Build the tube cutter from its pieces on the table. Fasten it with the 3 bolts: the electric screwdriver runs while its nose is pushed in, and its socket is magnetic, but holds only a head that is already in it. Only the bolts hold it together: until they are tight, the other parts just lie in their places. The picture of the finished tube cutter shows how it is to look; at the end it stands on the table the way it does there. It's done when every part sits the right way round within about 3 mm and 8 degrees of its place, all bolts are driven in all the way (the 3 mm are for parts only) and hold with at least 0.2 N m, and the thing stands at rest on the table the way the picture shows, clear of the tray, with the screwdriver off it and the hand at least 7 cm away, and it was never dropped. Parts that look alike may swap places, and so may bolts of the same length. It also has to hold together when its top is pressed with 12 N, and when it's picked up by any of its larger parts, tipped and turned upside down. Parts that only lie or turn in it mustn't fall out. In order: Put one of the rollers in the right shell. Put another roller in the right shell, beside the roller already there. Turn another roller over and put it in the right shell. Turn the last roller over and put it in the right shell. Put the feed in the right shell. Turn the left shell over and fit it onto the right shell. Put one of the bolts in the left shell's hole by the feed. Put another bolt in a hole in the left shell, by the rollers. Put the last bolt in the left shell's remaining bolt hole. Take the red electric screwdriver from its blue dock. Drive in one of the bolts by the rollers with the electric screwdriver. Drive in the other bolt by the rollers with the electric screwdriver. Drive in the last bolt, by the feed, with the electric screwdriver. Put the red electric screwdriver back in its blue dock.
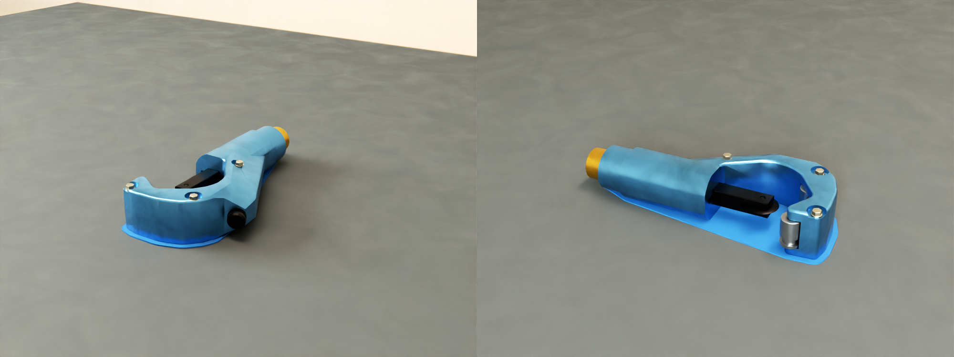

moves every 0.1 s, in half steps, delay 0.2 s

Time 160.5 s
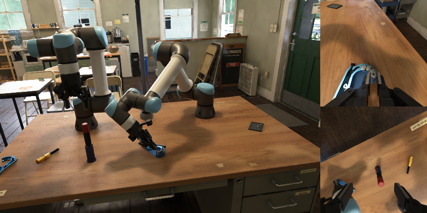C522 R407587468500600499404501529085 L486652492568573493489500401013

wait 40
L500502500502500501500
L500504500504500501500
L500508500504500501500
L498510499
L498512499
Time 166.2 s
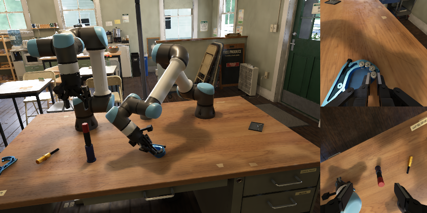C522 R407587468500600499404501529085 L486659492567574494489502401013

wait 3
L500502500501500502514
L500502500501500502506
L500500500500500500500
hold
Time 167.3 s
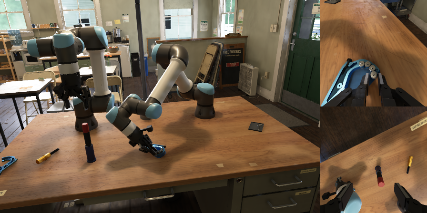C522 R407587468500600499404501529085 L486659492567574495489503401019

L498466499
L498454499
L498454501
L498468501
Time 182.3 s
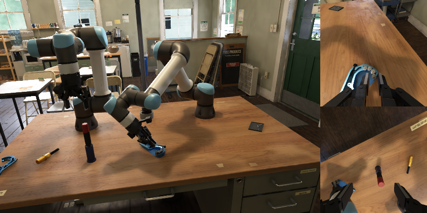C522 R407587468500600499404501529085 L485647492567574495489503401019

R455518507515502500460 L510472501501502502500
R438530508519504499476 L523462500502504507500
R427536510523504500500 L537456499502506509500
R426542514522504502500 L554450498503506513500
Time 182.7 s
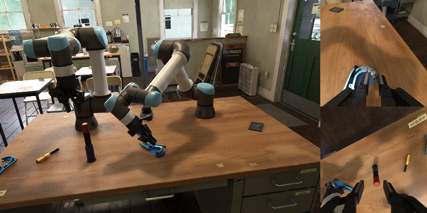C522 R401589469500600506405498530046 L486644492566575494489503401019

R429548512522504502500 L566450499506508516500
R429552510522504502500 L573452498506510518500
R429554510522504502500 L575454497506510518500
R431554511520504501500 L577458499506510518500
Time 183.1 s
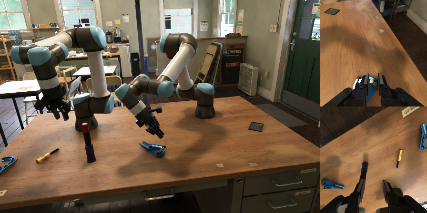C522 R385598472501598522406493532040 L497633492559581493483504402019

R431558511520504501500 L579460500506512518500
R433558509520504501500 L579462498508512519500
R435562510520504501500 L583464499507512520500
R437564510520504501500 L584468502505510520500
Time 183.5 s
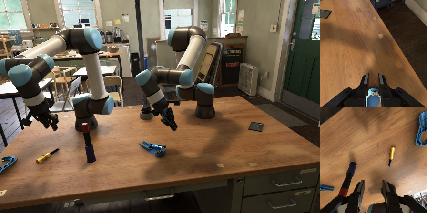C522 R369611474501593537407488534040 L514624492546588492474505404019

R437568510520504501500 L587470500505510520500
R437570510518502501500 L587474500507512520500
R441570511518502501500 L587476500507512520500
R446568510516502502500 L585480500508512519500
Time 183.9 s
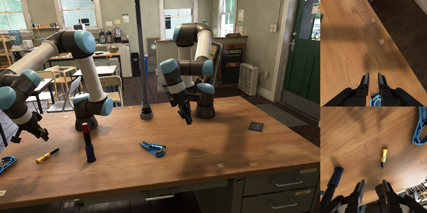C522 R354625476503586552408482535040 L533616492531595492464504407019

R450568510514502502500 L585484500508512519500
R460564510512502501500 L585490500507512520500
R470558511508502500500 L583496499507510520500
R483542508504500501500 L568500499506508516500
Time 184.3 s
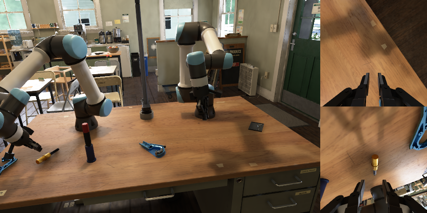C522 R342641478504578562409478534040 L552612492515599495455502411019

R494532509 L556502500505508512500
R500518506 L537502499502506507500
R501508502 L521502499501502504500
hold
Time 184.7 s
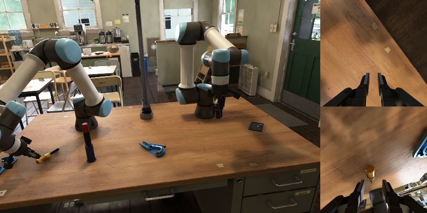C522 R338651480505575566409476534040 L568612492502600498448500415019

hold
R500500500 L500500500
hold
hold
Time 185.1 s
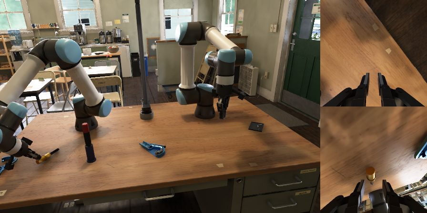C522 R338652481504575565409476534040 L571612492500600499447499415019

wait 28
R500502500499500502500
R502506501
R504512501500500506500
R506520502500498508500
R505524505500498508500
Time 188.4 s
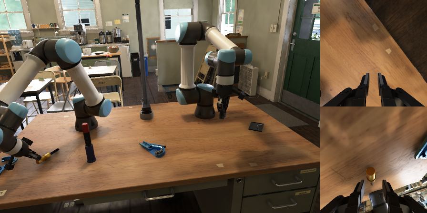C522 R338653481504576565409475534040 L571612492500600499447499415019

R504524507500498508500
R504520507
R502514509
R498508508499500502500
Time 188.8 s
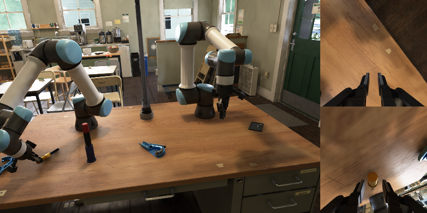C522 R339658481498576565411470533040 L571612492500600499447499415019

R499504504
R501502502
hold
R500500500
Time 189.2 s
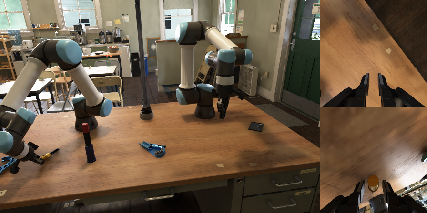C522 R339660483497576565411468533040 L571612492500600499447499415019

R500500500500500500460
hold
hold
hold
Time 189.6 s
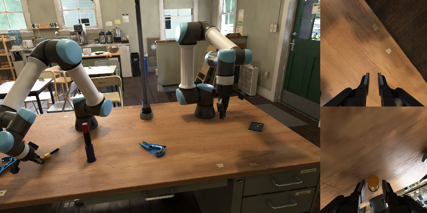C522 R339660483497576565411468533027 L571612492500600499447499415019

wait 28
L498498499
R500496500 L494496498502500501500
R500488500 L485490496506498502507
R500476500 L469482492509496504500
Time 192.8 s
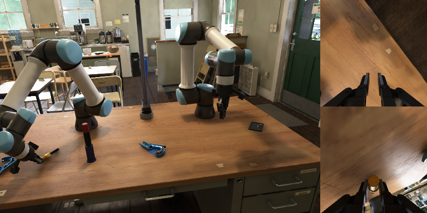C522 R339660483497576565411468533023 L571612492500600499447499415019

R507464496498498501500 L450474487513496507500
R518452488493498504500 L433468480516494510500
R528444479487498509500 L423466478520492511500
R540442473480496513500 L419470477522492512500
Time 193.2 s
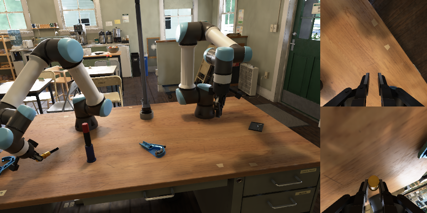C522 R340655483496577564411468533024 L564608490497600505449503414019

R552442468473496516500 L415474476522492512500
R561442466469496515500 L413478475521492514500
R566446468469496515500 L413482475521492514500
R569450466467496514500 L416488474523490514500
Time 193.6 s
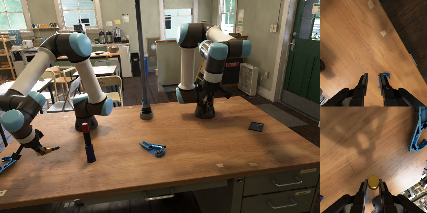C522 R349643477487585551413465536024 L547601485488597519454512412026

R568456468466496510500 L418494474523490514500
R569456473465496507500 L417500476521492514500
R575458476465496507500 L417504478522492512500
R576460477464496505500 L425512480520492511500
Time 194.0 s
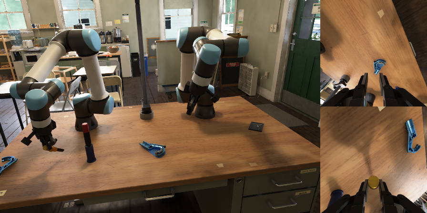C522 R364632470477593528415467542023 L528598479478592533458521412026

R577462481464496503500 L437522488516494510500
R577464483465496501500 L452528500510496509500
R578466485463496499500 L467530506505496505500
R580468488464496495500 L481526509
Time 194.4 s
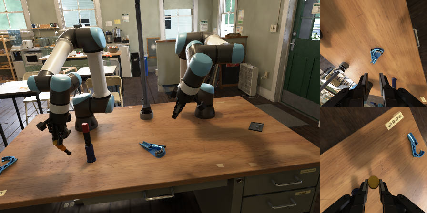C522 R381623466473596501415475547023 L512601475469585544460530413026

R583470491463494492500 L489520512
R582474495465494491500 L496512507
R585474498464496488500 L499506504
R587474500464496486500 L499502502500500500500
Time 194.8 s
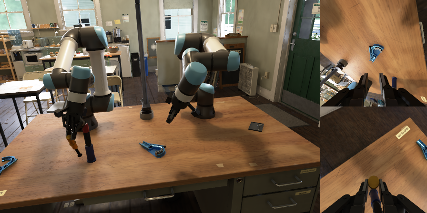C522 R398616463476593474413492549023 L507606477467583545461532413026

R586476504465494485500
R583480507467494483500
R584482510470494482500
R583484514470494482500
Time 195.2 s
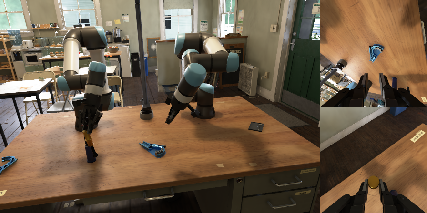C522 R417611464486585449412513546023 L506607478467583545461532414026

R581486515470492480500
R578490518473492478500
R579490521473492476500
R583492524474492474500
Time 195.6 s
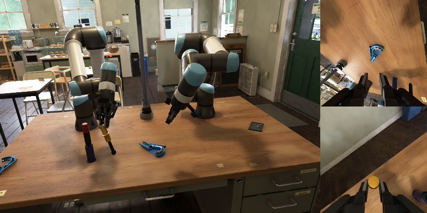C522 R436607467500572430414535536023 L506607477467583545461532413026

R580494527474490474500
R581496530476490473500
R580498533477490471500
R578500535479488472500
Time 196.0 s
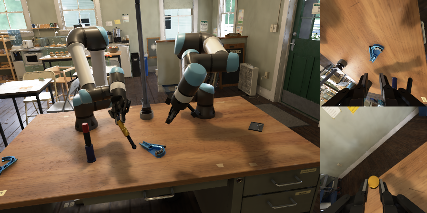C522 R453605473517555418421557522023 L506607477467583545461532413026

R577504537479488470500
R575508538481488470500
R568510539482488473500
R559512534486488476500
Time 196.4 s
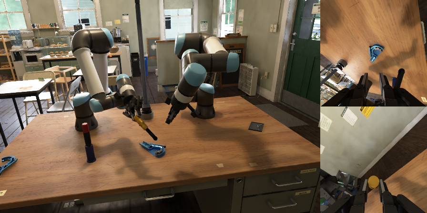C522 R471605481534536413434575506023 L506607477467583545461532413026

R543510524489492480500
R526506513493496488500
R513504505
R504502501499498498500
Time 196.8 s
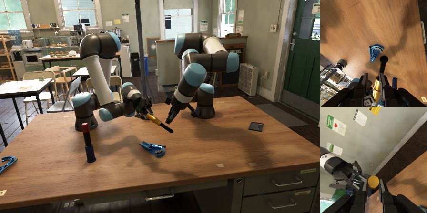C522 R483607489545520413449586493023 L506607477467583545461532413026

hold
hold
R500498500498500499500
hold
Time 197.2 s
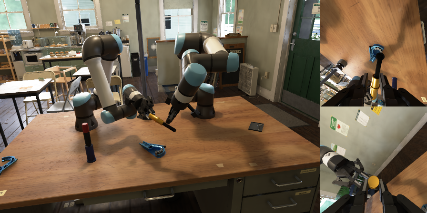C522 R485607490547518413451587492023 L506607478467583545461532413026

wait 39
R500498500 L502498499
R500494500 L503494497
R500486500 L504488493
R500480500 L506480491
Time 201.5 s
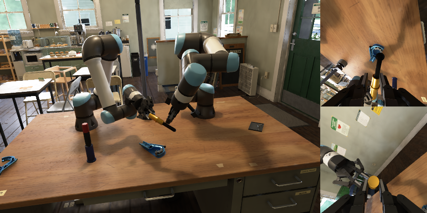C522 R485607490547518413451587491023 L507607477467583545461532413026

R500476500501498498500 L509480490
R500478500502496499500 L506484491
R500488500506492500500 L501498498502500501500
R500502500508490500500 L494510507
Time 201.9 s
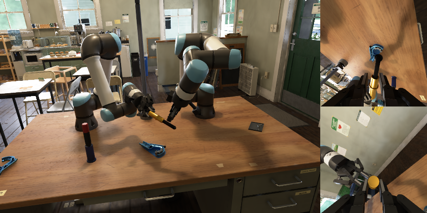C522 R485603490547518414451587491023 L508603475467583545461531413026

R498512499508488500500 L491520510
R498518499508486500500 L491520510
R500518500508488500500 L494516509
R498514501509492498500 L497506505
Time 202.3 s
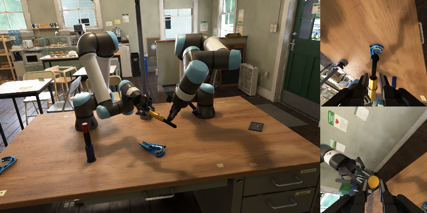C522 R485603490553523418451587493023 L507605476466582546461532414026

R498508501506494500500 L499502502
R500504500
hold
R500500500
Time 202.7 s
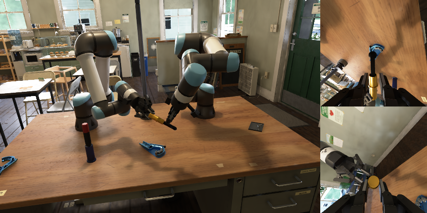C522 R484607490559528424451587494023 L506607478466582546461532414026

hold
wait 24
L499504502
L498508506498498499500
L495518513
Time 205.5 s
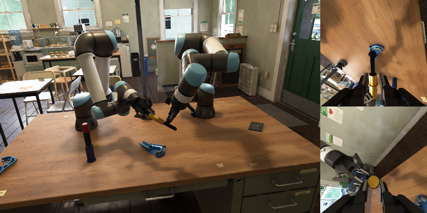C522 R485607490559528424451587494023 L506607477466582546461532414026

L489524518498496499500
L490524516
L493518513498498499500
L496512507
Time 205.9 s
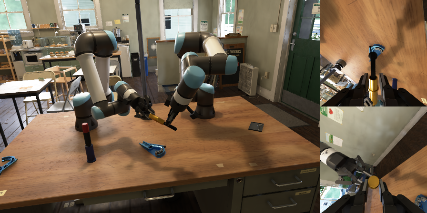C522 R485607490559528424451587494023 L505611480466583544463531413026

L497504503
hold
L499500502
L499500502500500500474
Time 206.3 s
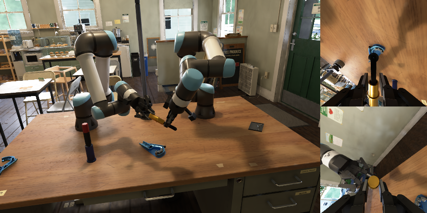C522 R485607490559528424451587494023 L504614482466583543464531412026

L500500500
hold
hold
hold
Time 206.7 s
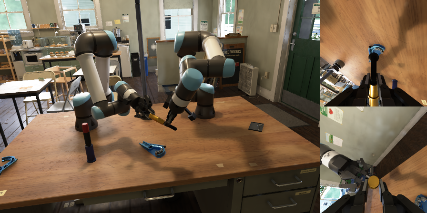C522 R485607490559528424451587495023 L504614482466583543464531412011

hold
R500498500501498498500
hold
hold
hold
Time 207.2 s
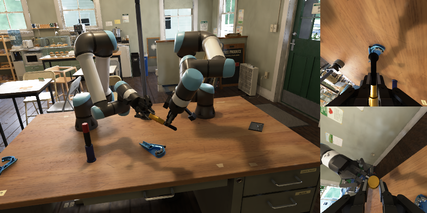C522 R485607490559528425451587494023 L504614482466583543464531412011

hold
hold
R498500499500500500519
hold
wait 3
